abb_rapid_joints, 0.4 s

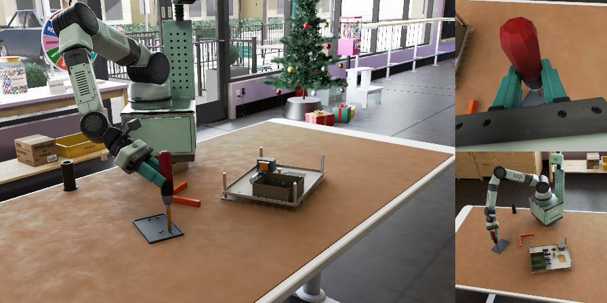R joints 32 59 30 102 64 35 38, 545 56 160, 31 78 -55, 93 -37 -1, 31. Camera 1654 178 572, -95 4 -30, 5 100 -2
MoveAbsJ [32.0,59.0,29.6,101.7,64.1,35.4,37.8], vmax, fine, tool0;
g_MoveTo 30.8;

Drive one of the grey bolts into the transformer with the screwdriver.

MoveAbsJ [34.4,57.3,31.8,104.8,62.0,35.9,29.2], vmax, fine, tool0;
g_MoveTo 0.0;
